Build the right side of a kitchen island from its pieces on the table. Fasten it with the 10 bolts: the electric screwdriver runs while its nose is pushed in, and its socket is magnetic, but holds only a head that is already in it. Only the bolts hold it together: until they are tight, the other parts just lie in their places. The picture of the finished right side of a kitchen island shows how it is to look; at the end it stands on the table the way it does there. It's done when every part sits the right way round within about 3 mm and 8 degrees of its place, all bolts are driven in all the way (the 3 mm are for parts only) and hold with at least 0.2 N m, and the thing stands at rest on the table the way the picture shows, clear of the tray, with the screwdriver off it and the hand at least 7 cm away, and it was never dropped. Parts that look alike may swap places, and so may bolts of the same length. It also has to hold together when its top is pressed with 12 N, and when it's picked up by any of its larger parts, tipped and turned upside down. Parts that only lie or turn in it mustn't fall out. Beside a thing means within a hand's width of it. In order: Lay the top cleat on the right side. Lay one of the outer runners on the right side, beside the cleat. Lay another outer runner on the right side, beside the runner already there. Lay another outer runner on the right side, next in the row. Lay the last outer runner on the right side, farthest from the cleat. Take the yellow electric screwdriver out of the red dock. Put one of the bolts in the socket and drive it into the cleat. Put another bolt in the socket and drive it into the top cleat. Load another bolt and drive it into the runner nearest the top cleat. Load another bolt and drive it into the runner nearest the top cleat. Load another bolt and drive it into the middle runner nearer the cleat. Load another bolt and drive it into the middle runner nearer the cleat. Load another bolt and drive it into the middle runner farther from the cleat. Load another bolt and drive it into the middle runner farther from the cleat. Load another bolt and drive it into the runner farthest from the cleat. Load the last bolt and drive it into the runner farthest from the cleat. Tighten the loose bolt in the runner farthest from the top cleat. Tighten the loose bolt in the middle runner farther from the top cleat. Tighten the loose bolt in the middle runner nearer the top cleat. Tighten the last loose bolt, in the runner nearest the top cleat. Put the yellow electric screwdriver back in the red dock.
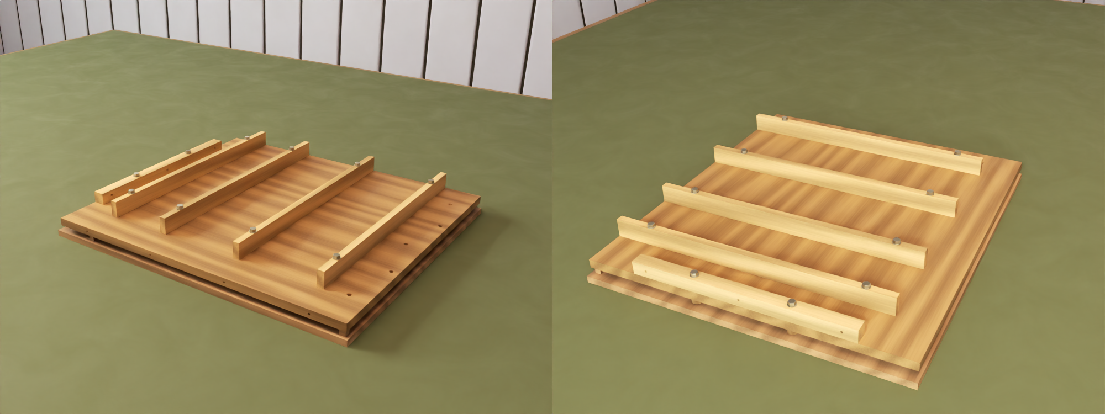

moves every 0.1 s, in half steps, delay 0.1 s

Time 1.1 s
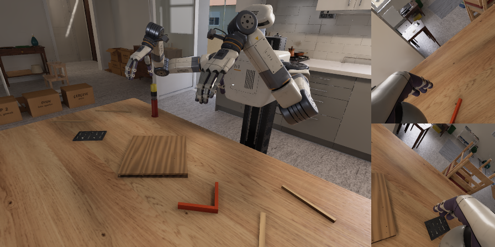C525 R449560511500600499429499430096t515488623i521606624m504606625r487607622l472604602e466565592 L522551413500600500571500570096t515512623i521394624m504394625r487393622l472396602e595563417

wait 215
Lm500503500
Li498500500m500520498r500513502l500503502
Li496500500m500547483r501546492l502524507
Li495500500m502556459r502561468l506556494
Lm502540454r502550450l507561465
Li498500500m502516467r501520456l504538454
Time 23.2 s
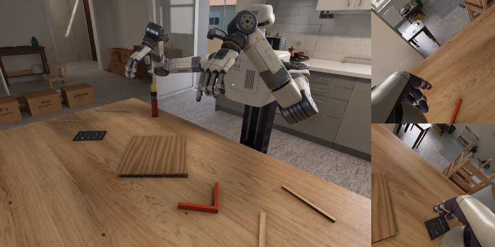C525 R449560511500600499429499430096t515488623i521606624m504606625r487607622l472604602e466565592 L522551413500600500571500570073t515512623i516395624m506454588r489456592l477451597e595563417

Lr501504475l501510464
Lm500500496l500500488
hold
Lr500500498l501500498
Ll500499497
Lr500500499
